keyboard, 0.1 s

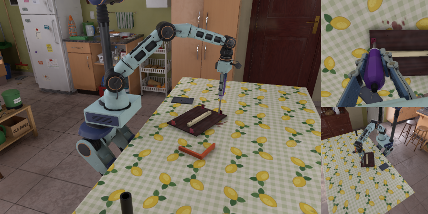R 347 558 1363, -3 100 0, -48 -2 -87, 28. Base. Camera 726, -1 43 90, 100 3 0

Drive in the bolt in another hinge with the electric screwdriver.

> f1 x27
